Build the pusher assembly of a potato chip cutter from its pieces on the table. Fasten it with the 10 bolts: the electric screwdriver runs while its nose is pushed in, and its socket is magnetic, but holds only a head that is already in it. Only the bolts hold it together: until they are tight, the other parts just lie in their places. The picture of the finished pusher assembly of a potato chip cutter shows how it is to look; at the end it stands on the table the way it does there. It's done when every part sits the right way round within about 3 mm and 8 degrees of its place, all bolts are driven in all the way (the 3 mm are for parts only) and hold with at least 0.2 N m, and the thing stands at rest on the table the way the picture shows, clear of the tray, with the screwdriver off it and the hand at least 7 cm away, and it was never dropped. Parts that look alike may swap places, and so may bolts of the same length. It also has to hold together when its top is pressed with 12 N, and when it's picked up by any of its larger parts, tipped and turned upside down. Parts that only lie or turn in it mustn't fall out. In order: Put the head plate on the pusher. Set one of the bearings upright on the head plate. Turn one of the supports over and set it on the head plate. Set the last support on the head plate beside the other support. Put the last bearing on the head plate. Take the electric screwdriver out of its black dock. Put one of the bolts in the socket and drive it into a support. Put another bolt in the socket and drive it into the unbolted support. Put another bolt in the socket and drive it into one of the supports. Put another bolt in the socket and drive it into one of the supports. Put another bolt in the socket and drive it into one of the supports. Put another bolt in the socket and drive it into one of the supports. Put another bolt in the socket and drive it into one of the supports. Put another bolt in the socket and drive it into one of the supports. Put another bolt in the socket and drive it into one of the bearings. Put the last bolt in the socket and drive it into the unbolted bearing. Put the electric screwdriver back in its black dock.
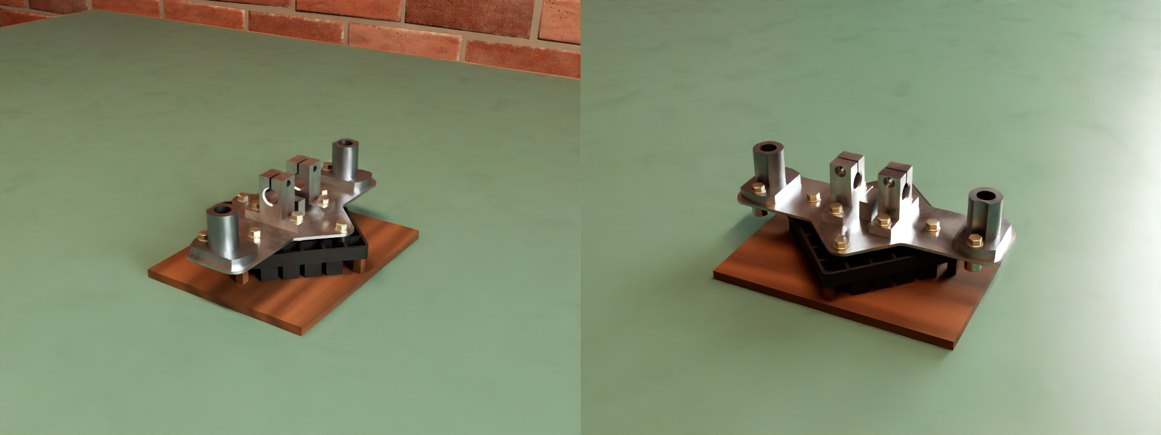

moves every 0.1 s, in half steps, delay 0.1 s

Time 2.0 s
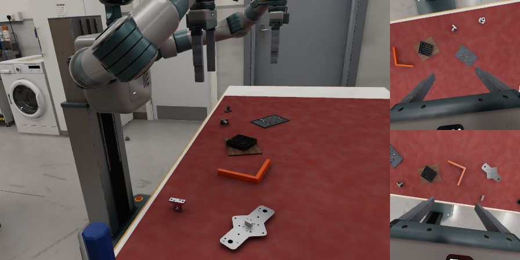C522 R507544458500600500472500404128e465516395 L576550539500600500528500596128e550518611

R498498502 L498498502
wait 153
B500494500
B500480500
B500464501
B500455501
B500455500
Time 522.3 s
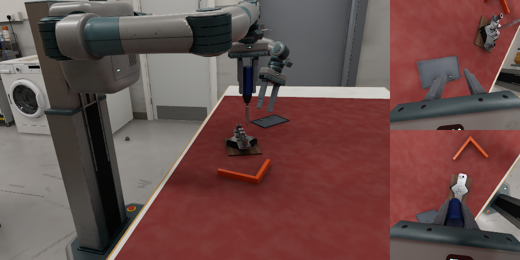C522 R544574504499600500400499496034e507513428 L573608560470591473423460450056e530527633

R494534494500504500500 L519516539556466506500
R496522498 L517516542556466502500
R496512498 L517516538556466500500
R498502498 L517512534552468497500
L513510528544474497500
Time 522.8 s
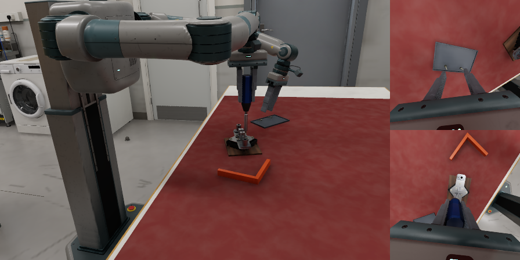C522 R543580504499600500400499498034e507517427 L578612569470595505443486419056e537523620

L509506520530482497500
L504502512518490498500
L500500506510496498500
hold
hold
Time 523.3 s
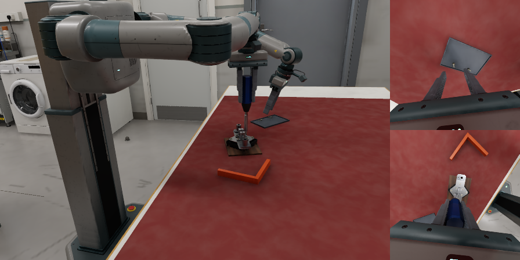C522 R544580504499600500400499498034e507517427 L579614572470594517450500413056e539522615

L498498498500500500500
hold
hold
L496496498
hold
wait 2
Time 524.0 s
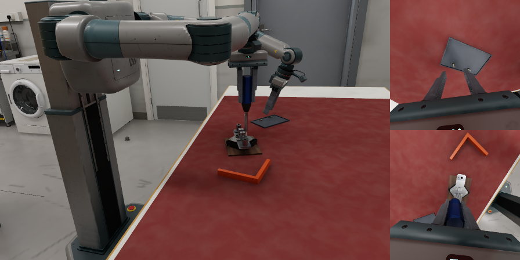C522 R544580504499600500400499498034e507517427 L579614572470594517450500413056e539522615

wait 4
R496496500
R496498500500500498500
R494500500
hold
R496500498
R496500498
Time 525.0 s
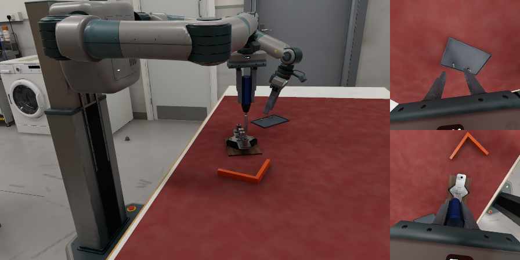C522 R543580504500600500400500498034e507517427 L579614572470594517450500413056e539522615

R498500496
hold
R500500498
R500500500
R498500502
R496498504 L498498500
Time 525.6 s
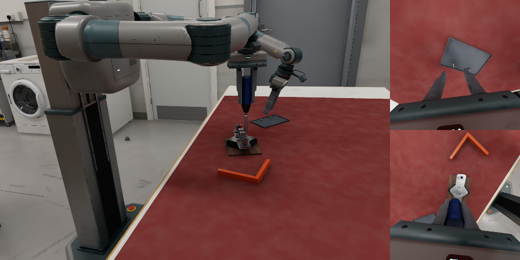C522 R543580504500600500400500498034e507517427 L579614572470594517450500413056e539522615

R494498502
R492498500
R492498496
R494498492
R498498492
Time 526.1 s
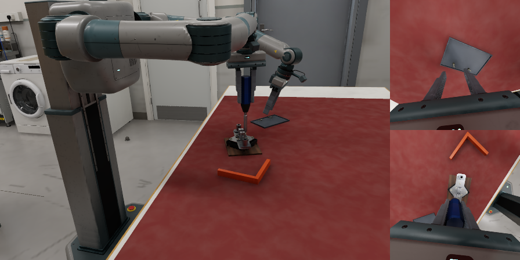C522 R543580504501600500400500498034e507517427 L579614572470594517450500413056e539522615

R502496494
R504496498
R504496500
R502498502
R498498502
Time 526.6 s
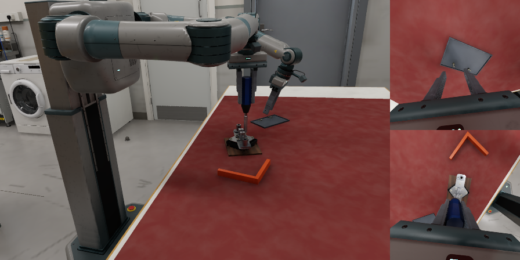C522 R543581504499600500400499498034e507517427 L579614572470594517450500413056e539522615

R496500502
R496500500
hold
hold
R498496498
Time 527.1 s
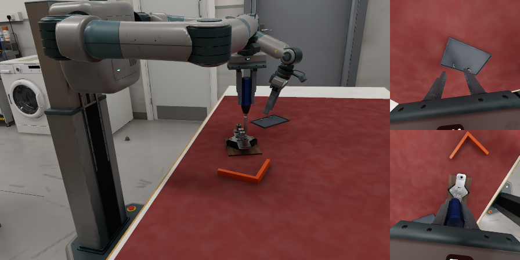C522 R543581504500600500400500498034e507518427 L579614572470594517450500413056e539522615

hold
hold
hold
hold
hold
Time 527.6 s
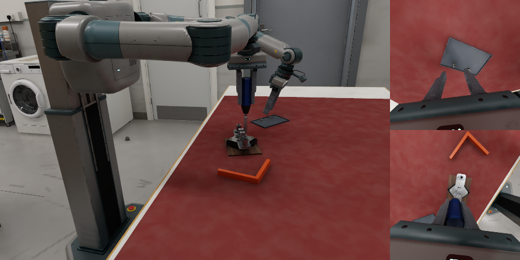C522 R543582504500600500400500498034e507518427 L579614572470594517450500413056e539522615

hold
hold
hold
hold
hold
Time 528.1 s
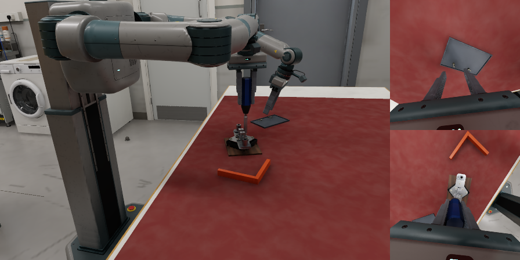C522 R543582504500600500400500498034e507518427 L579614572470594517450500413056e539522615

hold
hold
hold
hold
hold
hold
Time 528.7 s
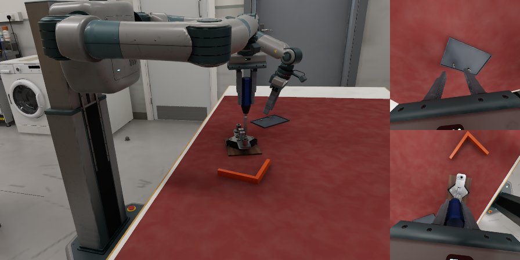C522 R543581504500600500400500498034e507518427 L579614572470594517450500413056e539522615

hold
hold
hold
hold
hold
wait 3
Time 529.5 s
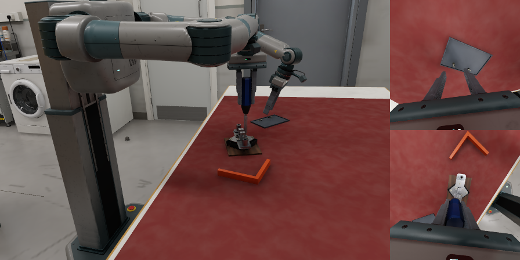C522 R543581504500600500400500498034e507518427 L579614572470594517450500413056e539522615

hold
R498498498 L498498498500500498460
R496500498 L500498498498500496460
R496504498 L504500496492502488460
R498506498 L512500492485502476490
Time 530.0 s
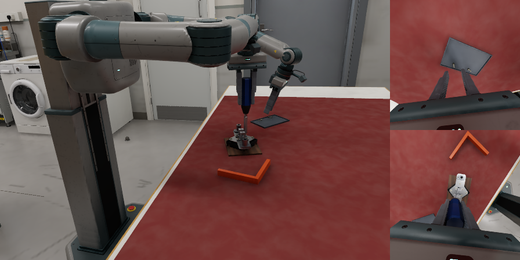C522 R543582504500600500400500498034e507518427 L580614572471594516450500414014e538522616

R498506498 L518504488479504467500
R498506498 L522508485477504463500
R498510498 L520512485479504467500
R498512498 L514516488485502476500
R498512498 L508518492492502486500
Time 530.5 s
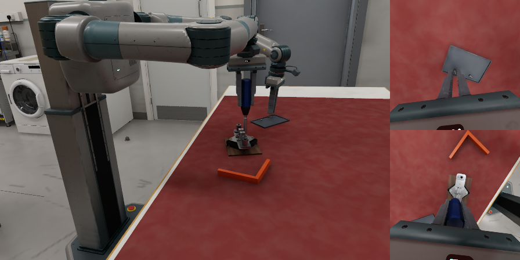C522 R543583504500600500400500498034e507519427 L584616570495600503447500415014e533522629

R498512498 L502520496496500492500
L500516498
R498512498 L498512500
hold
R498514498
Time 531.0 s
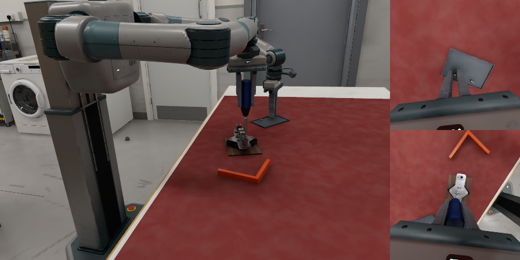C522 R543584504500600500400500498034e507519427 L585620569500600500447500415014e532524630

L500498498
hold
hold
hold
hold
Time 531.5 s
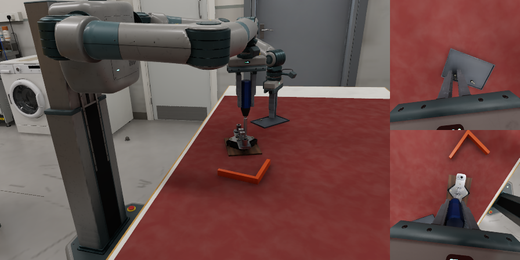C522 R543584504500600500400500498034e507520427 L585620569500600500447500415014e532524630

hold
hold
hold
L498498500500500500493
hold
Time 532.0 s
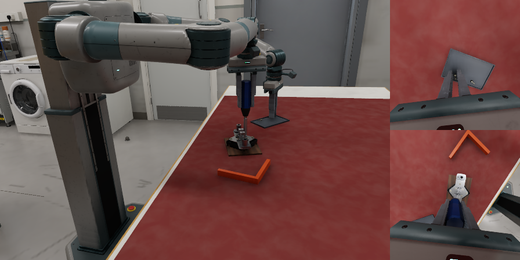C522 R543584504500600500400500498034e507520427 L585620569500600500447500415014e532524630

hold
L498498498
hold
L498498498500500500497
hold
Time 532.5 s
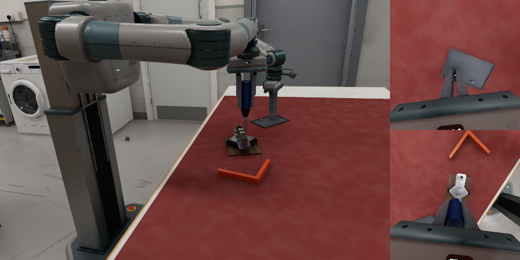C522 R543584504500600500400500498034e507520427 L585620569500600500447500415008e532524630

hold
hold
hold
hold
hold
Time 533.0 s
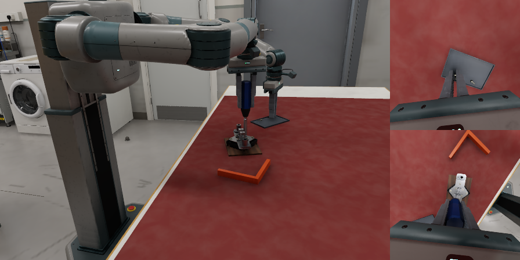C522 R543585504500600500400500498034e507520427 L585620569500600500447500415008e532524630

R498508498 L498496500
L500492498
R498508498 L500486496
L502480492
L506482484
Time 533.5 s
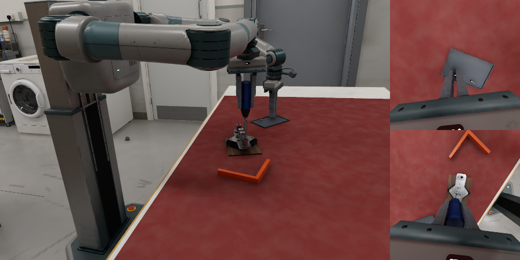C522 R543585504500600500400500498034e507520427 L585619569500600500447500415008e532523630

L507488476
L509498476e515498470
L507504480
L504510488
L500514494
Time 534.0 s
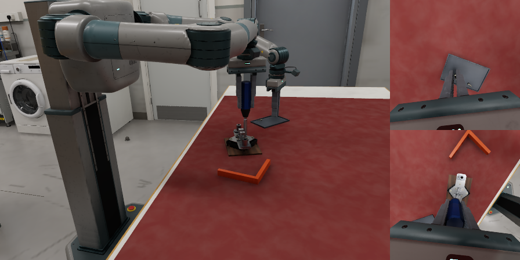C522 R543585504500600500400500498034e507520427 L587618565500600500447500415008e534523626

L498510498
L498506500
hold
hold
hold
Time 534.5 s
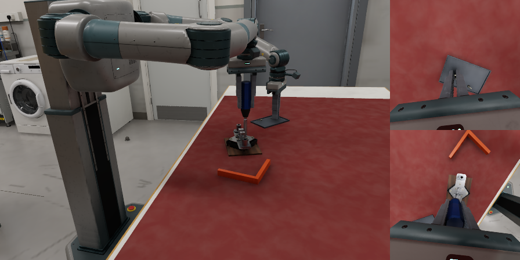C522 R543585504500600500400500498034e507520427 L587620564500600500447500415008e534524625

hold
hold
hold
hold
L498498498500500500505
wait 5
L500494498
L498486500
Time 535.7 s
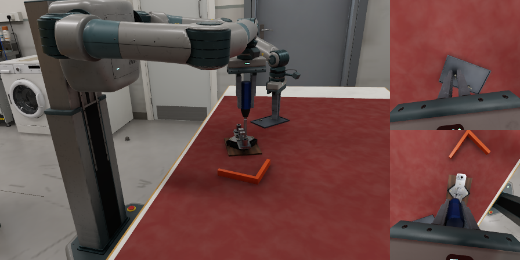C522 R543585504500600500400500498034e507520427 L587620564500600500447500415013e534524625

L498478500502500502500
L492474504504500506500
L484472506508500514500
L476476511513500520500
L472482515517500524540
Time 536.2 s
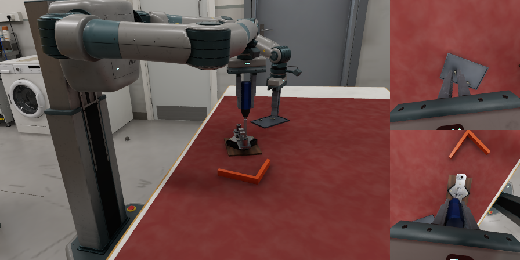C522 R543585504500600500400500498034e507520427 L585615565493600504447499415013e535521623

L476488513515500522540
L482494508510500516523
L490496504
hold
hold
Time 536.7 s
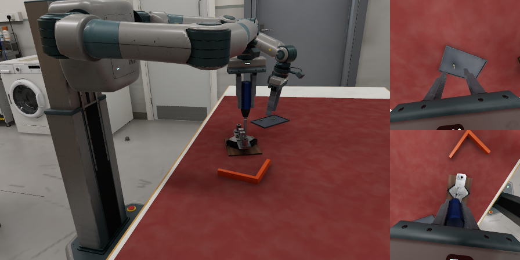C522 R543585504500600500400500498034e507520427 L582614568482598511447500415056e537521619

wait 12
L498500498500500500460
L498502498500500500460
L498508498500500500460
L498514498
L498520498
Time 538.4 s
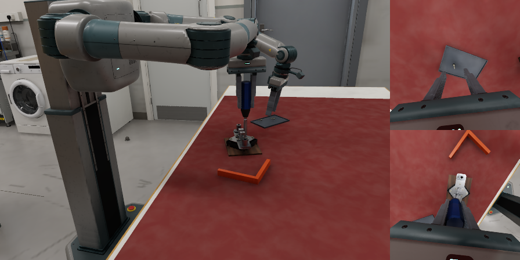C522 R543585504500600500400500498034e507520427 L582615567482598511447500415056e537522619

L498522498
L498520500500500500467
L498514500
L498508498
L498506498
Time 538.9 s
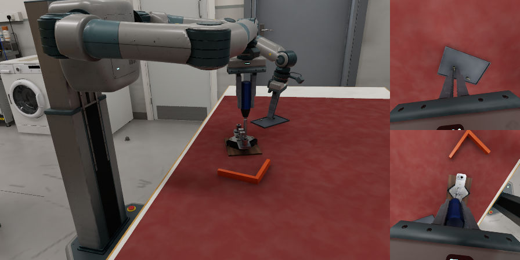C522 R543585504500600500400500498034e507520427 L582620567482598511447499415009e538524618

L498506498
L500506500
L500504498
hold
L498500498
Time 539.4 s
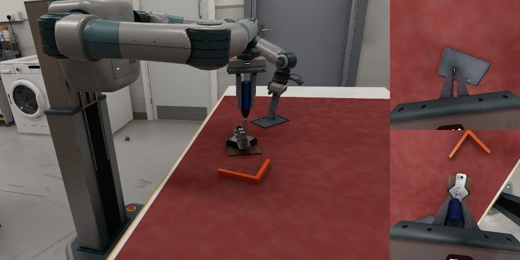C522 R543585504500600500400500498034e507520427 L582621567482598511447500415009e538525617

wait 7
L496498498
L496498498500500500491
hold
hold
L498498500
hold
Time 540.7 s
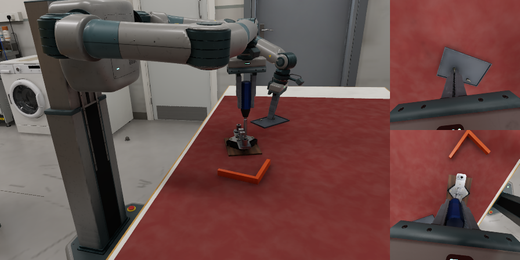C522 R543585504500600500400500498034e507520427 L582621567482598511447499415003e538525617

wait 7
L498494498
L498490498500502500500
L496480494496506502500
L492472486492510502500
L483464472482520506500
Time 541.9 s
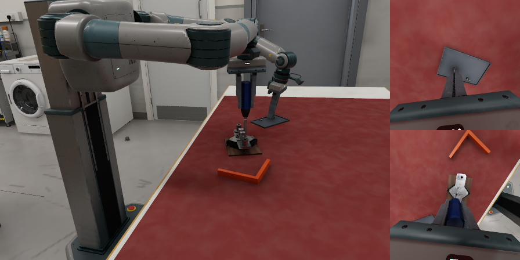C522 R543585504500600500400500498034e507520427 L581619567482598510445498416003e537524618

L475460461472530509500
L469460451464538511500
L464460443458544509500
L462464439454546507500
L462466439452546505500
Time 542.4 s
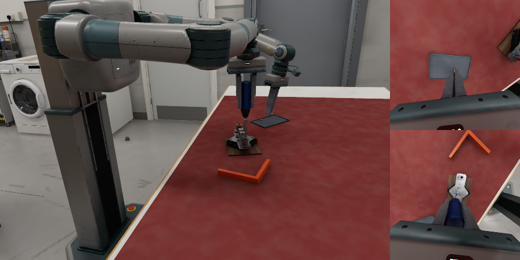C522 R543585504500600500400500498034e507520427 L575611557476597492426476437003e535524624

L462474439452546503500
L462482439452546501500
L462488439450546499500
L460492437448544495500e490534508
L460492439448542493500
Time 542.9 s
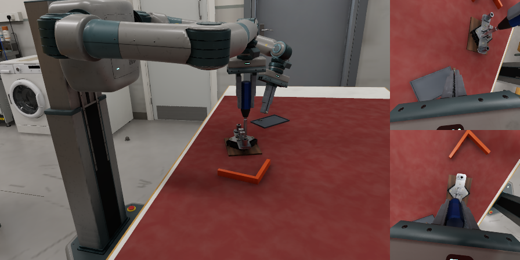C522 R543585504500600500400500498034e507520427 L567606543467588467411459480003e532530627

L462494441448540489500
L462498441446538487500
L462502441446536485500
L462506441446534483500
L462508441445534481500
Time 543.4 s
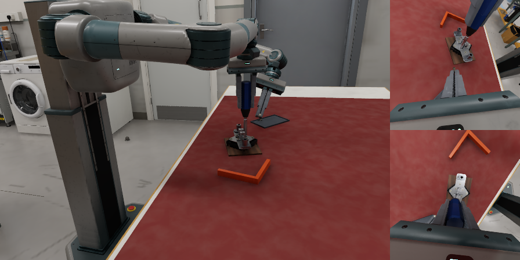C522 R543585504500600500400500498034e507520427 L559606530461573444408469524003e528541629

L464512443447530479500
L467514447451526481500
L471520455462518485500
L475526463474512489500
L481532473486506492500
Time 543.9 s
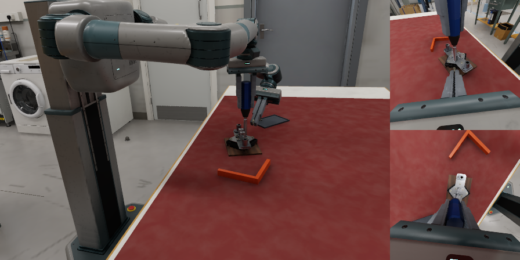C522 R543585504500600500400500498034e507520427 L552610519456555429413496550003e524554627

L485534478
L492534486498500498500
L494528490
L496522496
L496516496
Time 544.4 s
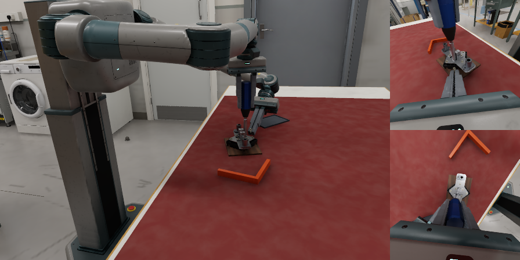C522 R543585504500600500400500498034e507520427 L550617515457553427414500551003e523559624

L498512498
L498510498
L500510500
hold
hold
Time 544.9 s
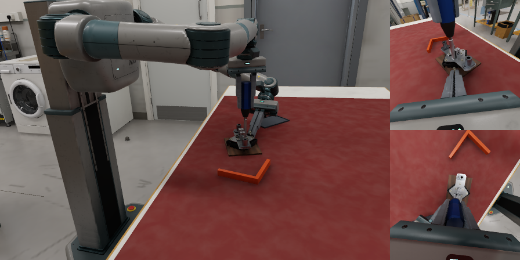C522 R543585504500600500400500498034e507520427 L550618515456552427414500551003e523560623

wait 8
R500504498
R500498498
R500492498
R498490498
R498488498
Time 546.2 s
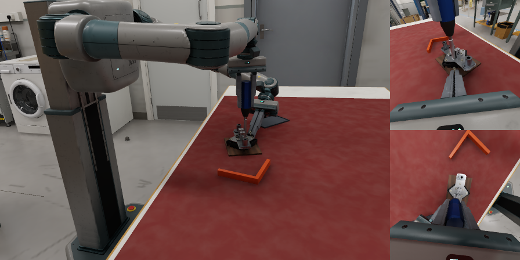C522 R543584504500600500400500498034e507519427 L550618515456552427414500551003e523560623

R498484498
R500482498
R498484498
hold
hold
